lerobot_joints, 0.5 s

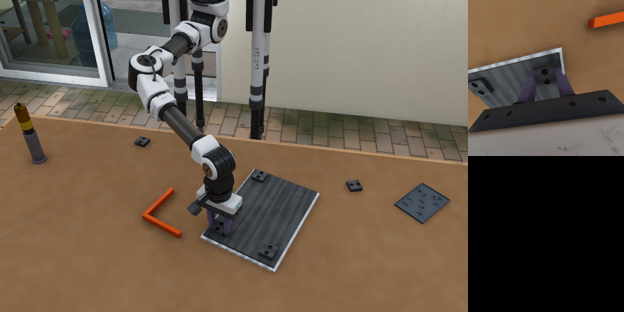R joints 22 90 -104 74 -86 77 72, 830 154 795, 0 0 -100, -34 -94 0, 37. Torso joints 624. Base. Camera 1562 315 1671, -75 -13 -64, -18 98 1
{"j1.pos": 21.7, "j2.pos": 90.4, "j3.pos": -103.9, "j4.pos": 74.3, "j5.pos": -85.8, "j6.pos": 76.6, "j7.pos": 71.7, "grip.pos": 34, "t1.pos": 624.3, "forward.pos": 0.0, "left.pos": 0.0, "turn_left.pos": 0.0}

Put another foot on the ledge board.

{"j1.pos": 21.6, "j2.pos": 90.0, "j3.pos": -104.1, "j4.pos": 73.9, "j5.pos": -86.0, "j6.pos": 76.4, "j7.pos": 71.5, "grip.pos": 0, "t1.pos": 624.3, "forward.pos": 0.0, "left.pos": 0.0, "turn_left.pos": 0.0}
